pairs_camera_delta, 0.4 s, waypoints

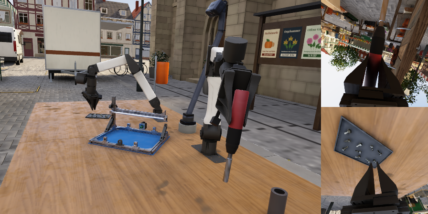R -429 9 1522, -18 91 37, -70 15 -70, 13. L 174 32 541, -10 53 -85, 99 15 -2, 31. Camera 408, 5 -98 -21

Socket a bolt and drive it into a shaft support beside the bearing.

R: position x=-20 y=+5 z=+26 rotation rx=-2.1 ry=-12.6 rz=-3.6 | L: position x=-105 y=-12 z=+11 rotation rx=-2.0 ry=+10.0 rz=+6.3 grip=-10
